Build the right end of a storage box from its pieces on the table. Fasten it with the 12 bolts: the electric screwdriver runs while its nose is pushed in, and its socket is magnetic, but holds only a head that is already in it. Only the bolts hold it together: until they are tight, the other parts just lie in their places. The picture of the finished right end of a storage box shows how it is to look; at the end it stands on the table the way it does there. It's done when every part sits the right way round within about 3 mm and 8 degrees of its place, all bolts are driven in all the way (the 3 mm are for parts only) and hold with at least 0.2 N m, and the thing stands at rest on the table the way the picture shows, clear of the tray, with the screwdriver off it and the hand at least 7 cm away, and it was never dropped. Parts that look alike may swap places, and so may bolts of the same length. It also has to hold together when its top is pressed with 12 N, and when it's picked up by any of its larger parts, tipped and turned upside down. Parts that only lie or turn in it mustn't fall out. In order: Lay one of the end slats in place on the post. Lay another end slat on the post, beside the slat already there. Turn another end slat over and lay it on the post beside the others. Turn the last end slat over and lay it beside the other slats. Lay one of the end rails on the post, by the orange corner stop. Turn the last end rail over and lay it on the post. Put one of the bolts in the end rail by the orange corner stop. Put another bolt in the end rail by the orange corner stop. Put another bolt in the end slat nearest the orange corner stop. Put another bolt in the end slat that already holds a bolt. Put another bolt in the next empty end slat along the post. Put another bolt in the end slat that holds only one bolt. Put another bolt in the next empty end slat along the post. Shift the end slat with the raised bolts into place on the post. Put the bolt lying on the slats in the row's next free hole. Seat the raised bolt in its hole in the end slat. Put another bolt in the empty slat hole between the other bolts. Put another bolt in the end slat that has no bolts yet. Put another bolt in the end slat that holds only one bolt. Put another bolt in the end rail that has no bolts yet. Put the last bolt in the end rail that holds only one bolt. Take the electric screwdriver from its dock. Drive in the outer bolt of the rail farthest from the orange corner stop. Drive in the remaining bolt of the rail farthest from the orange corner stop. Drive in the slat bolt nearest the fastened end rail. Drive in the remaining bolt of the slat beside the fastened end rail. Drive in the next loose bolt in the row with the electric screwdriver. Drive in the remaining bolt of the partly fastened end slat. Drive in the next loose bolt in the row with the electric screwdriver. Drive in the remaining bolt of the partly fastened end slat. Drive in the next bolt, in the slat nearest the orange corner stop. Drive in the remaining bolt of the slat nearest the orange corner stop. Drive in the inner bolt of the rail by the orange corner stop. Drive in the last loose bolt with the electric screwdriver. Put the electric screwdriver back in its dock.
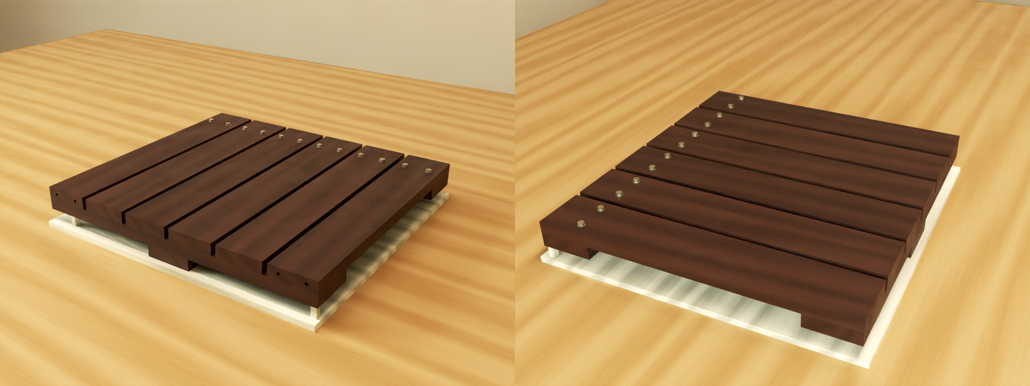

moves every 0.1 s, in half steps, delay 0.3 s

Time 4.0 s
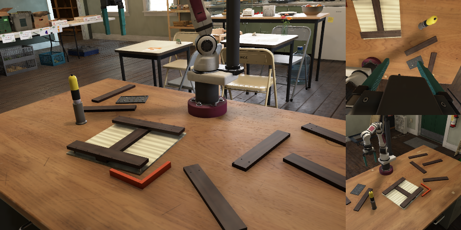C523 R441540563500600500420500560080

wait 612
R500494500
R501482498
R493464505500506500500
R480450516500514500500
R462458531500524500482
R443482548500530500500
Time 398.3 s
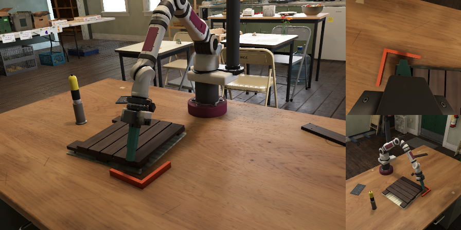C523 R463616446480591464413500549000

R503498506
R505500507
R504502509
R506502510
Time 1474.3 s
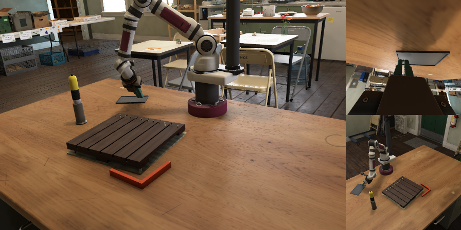C523 R452619603514581558403500523006

R482474430459504507500
R482476430459502507500
R481480427458502509500
R480482429458504509500
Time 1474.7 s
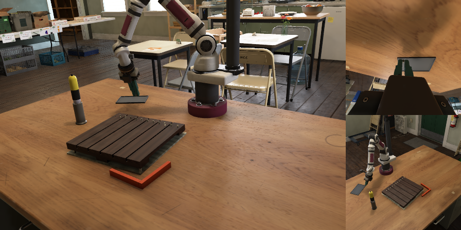C523 R449613590509594533403501525006

R480484429458504509500
R479486427457502511500
R481488423457502511500
R481490423457502511500
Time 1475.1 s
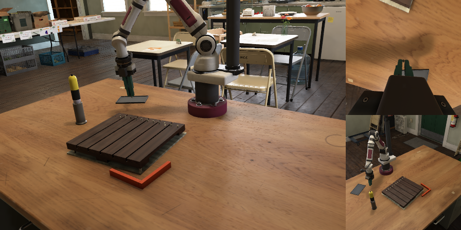C523 R445609576503600506404502526006

R479494422457504511500
R478498421457504511500
R478500424457502511500
R480502425457502511500
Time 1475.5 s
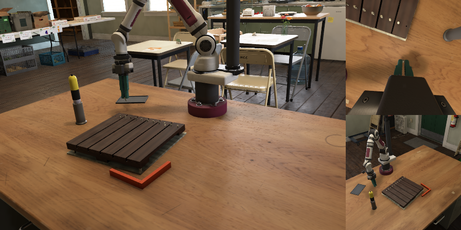C523 R441607560496598479404502528006

R480506429457504511500
R482510435459504512500
R485516453467504509500
R492524477480502507500
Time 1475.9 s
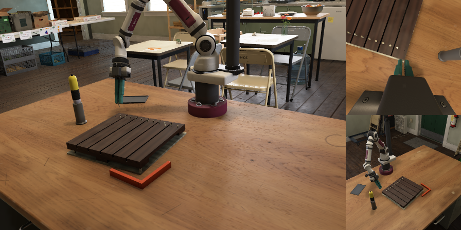C523 R437608545489587453404504529006

R497522494
R501512498
hold
hold
